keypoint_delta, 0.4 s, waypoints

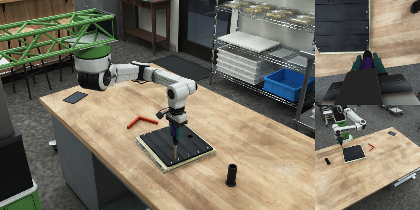R 80 886 1288, 0 100 0, 63 0 -77, 35. Base. Camera 1077, 0 49 87, 100 1 0

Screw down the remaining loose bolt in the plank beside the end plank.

R516507508522499474478499528 B500500500
